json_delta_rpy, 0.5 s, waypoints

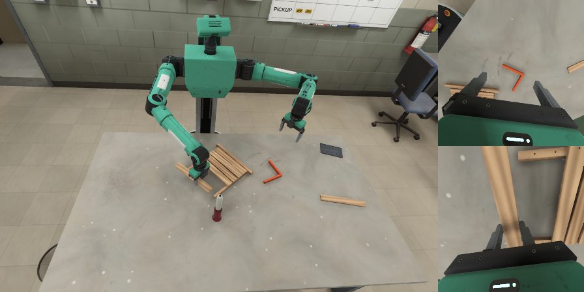R 754 -76 89, 0 -1 -100, -72 70 -1, 37. L 562 441 253, 1 0 -100, 80 61 0, 106. Base. Camera 1467 -101 1127, -68 11 -73, 8 99 8

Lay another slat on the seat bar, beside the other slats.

{"right": {"position": {"x": -37.0, "y": 79.4, "z": -19.5}, "rotation": {"roll": 0.1, "pitch": 0.1, "yaw": -5.8}, "grip": 0.25}, "left": {"position": {"x": -0.5, "y": 0.1, "z": -2.0}, "rotation": {"roll": 0.1, "pitch": 0.0, "yaw": 0.0}}}
